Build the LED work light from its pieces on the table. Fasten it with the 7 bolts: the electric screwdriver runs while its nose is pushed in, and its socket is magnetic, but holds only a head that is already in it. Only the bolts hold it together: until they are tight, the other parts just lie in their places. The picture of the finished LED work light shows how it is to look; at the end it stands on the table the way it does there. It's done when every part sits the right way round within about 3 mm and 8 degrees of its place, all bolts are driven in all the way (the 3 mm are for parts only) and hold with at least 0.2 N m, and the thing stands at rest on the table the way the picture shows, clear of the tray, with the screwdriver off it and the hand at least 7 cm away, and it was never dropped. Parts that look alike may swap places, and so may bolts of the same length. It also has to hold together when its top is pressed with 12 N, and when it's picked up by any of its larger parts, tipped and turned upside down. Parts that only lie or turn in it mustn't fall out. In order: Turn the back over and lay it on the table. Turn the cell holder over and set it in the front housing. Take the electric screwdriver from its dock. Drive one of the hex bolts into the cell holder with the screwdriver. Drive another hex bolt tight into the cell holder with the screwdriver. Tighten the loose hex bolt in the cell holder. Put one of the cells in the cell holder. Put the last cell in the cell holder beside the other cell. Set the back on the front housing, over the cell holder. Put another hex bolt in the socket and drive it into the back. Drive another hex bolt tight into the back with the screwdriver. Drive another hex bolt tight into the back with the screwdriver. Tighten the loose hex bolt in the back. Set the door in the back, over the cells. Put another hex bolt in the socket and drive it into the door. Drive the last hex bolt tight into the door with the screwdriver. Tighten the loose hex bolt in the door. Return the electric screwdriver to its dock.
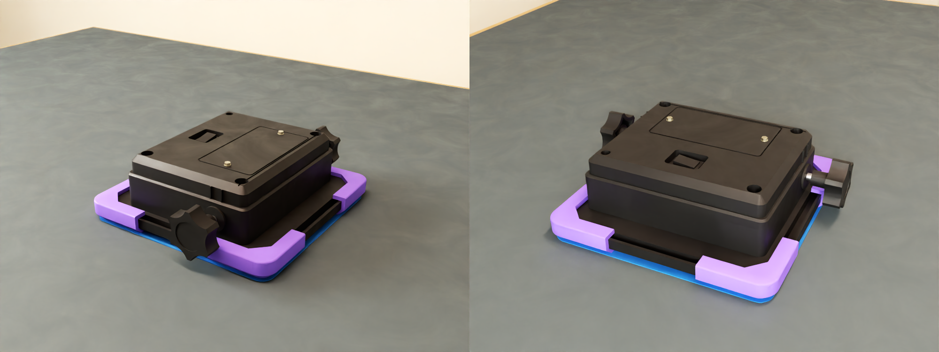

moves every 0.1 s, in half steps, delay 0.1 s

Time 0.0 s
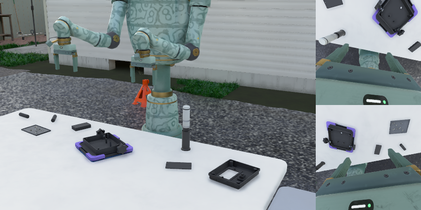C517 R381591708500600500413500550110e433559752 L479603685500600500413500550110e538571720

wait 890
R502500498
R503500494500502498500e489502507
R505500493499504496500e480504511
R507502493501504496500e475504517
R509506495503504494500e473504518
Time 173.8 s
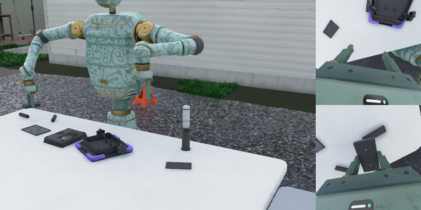C517 R299665800500600500439500579050e310565855 L479618675500600500451500587087e542561709

hold
hold
hold
hold
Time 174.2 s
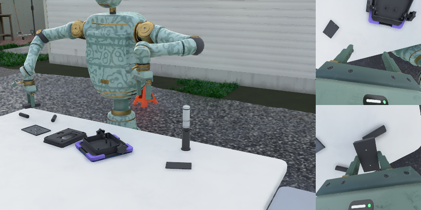C517 R299665800500600500439500579050e310565855 L479618675500600500450500587087e542561709

hold
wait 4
R502500498
R513500492497498495500
R527500478491498491500
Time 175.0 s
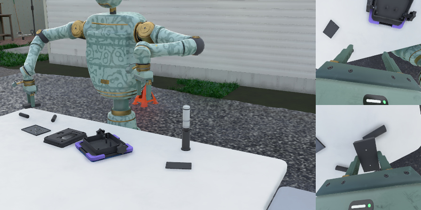C517 R299665799500600500439500579050e310565855 L479618675500600500450500587087e542561709

R546494458484496484500
R561486442479494477500
R570482433478494473500
R574482432476494472500 L496500501500502502500
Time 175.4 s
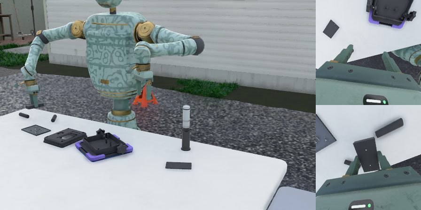C517 R309663790514598489438518576050e310567853 L479618675500600500450500587087e542561709

R576480430474492472500 L483506508501506510500
R578478430474492470500 L463512517501510522503
R578476430474492470500 L440520526499516536500
R578476430474492472500 L421524531499522548503
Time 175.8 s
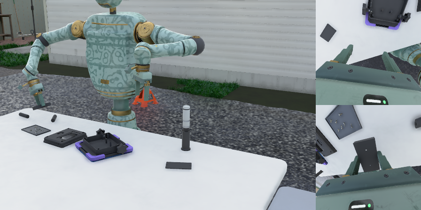C517 R325659775534590473440543567050e310573851 L473620677490599501456494589090e543561711

R578478430474494472500 L408524536500528557500
R576480430474494470500 L404522539500530561504
R574476432474492470500 L402520539500530561500
R574472434474492472500 L402520539500530561503
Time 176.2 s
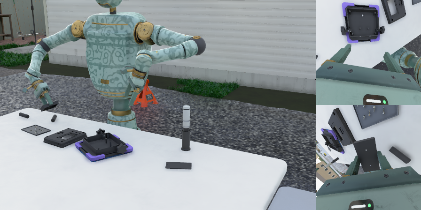C517 R342655760553574459449567554050e312583846 L454625685453588507479481596097e544564712

R576470434474494472500 L404520539499528563500
R576468434474494470500 L407522542501528563503
R576466434476492470500 L409522542501528563500
R574466434476492472500 L408522540500530561503
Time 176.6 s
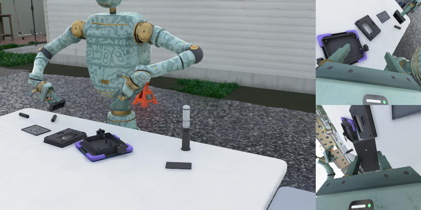C517 R358649746569553451462585537050e317596839 L434630693423560522510478597103e538582713

R572468433474494472500 L409520542500530561500
R571472437474494472500 L411518546502528561503
R573474437476494472500 L417518547502526559500
R571474439476494472500 L421518546501524553500
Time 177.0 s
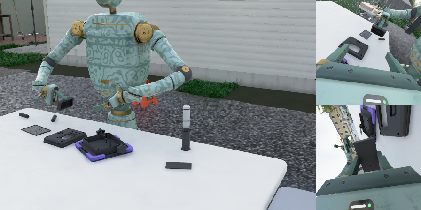C517 R373642732580528448479596519050e327609829 L416634702411523540538488592109e521608720

R564478444477494475500 L430512541499518538500
R555480451481496479500 L440506536499512524500
R544482462486496484500 L456502526
R532486472489498488500 L471502518500500502500
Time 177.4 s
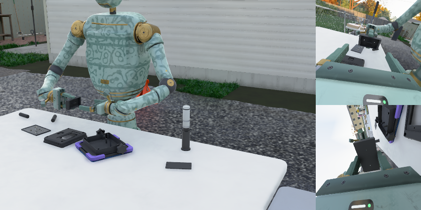C517 R386638720586505448496600503050e338618818 L402637710414500551551500586109e505617724

R516492486 L486500510
R506496497498500498500
hold
hold
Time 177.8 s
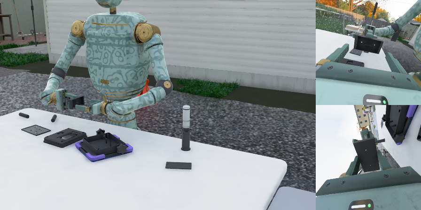C517 R389636718586500449500600499050e340619816 L399637712414500551551500586109e504618724

R500500500
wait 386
L498500502
L489500507
L476498513
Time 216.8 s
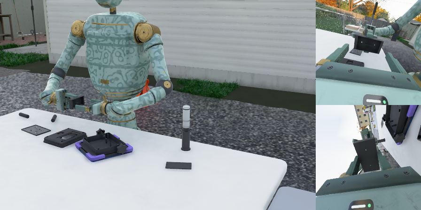C517 R389636718586500449500600500050e340619816 L398637713414500551551500586109e503618724

L467496518500502500500
L465494519e478502495
L471496516
L478498513
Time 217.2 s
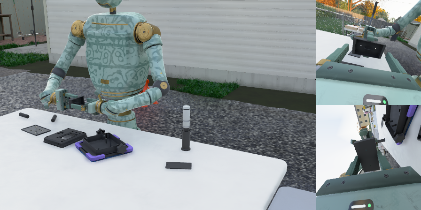C517 R389636718586500449500600500050e340619816 L391636716414500551551500586109e499619724

L482498512
L484500510
L489500507
hold
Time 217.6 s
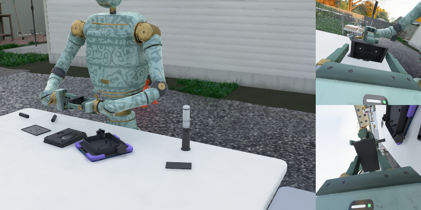C517 R389636718586500449500600500050e340619816 L388636718414500551551500586109e497620724

hold
L502500500500500500479
hold
hold
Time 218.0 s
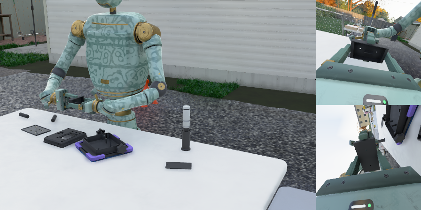C517 R389636718586500449500600500050e340619816 L388636718414500551551500586095e497620725

hold
hold
hold
L500500500500500500504
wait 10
R500498502500500500518
hold
hold
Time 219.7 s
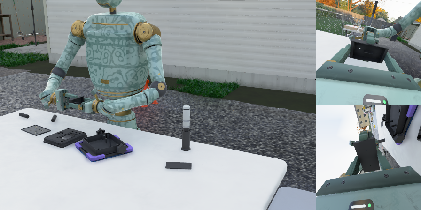C517 R389636718586500449500600500067e340619816 L388636718414500552552500586095e496620724

R500500500
hold
R489500507
R473502517
R456500528
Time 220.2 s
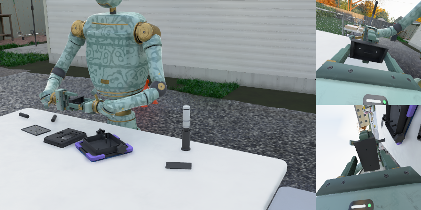C517 R387636719586500449500600500068e339618817 L388636718414500551551500586095e496620724

R443498534500498502500e484492530
R434500541503496510500 L509504491499494490500
R431504545505494523500 L521512477499486476500
R433512549512488542500 L534522460500478456500
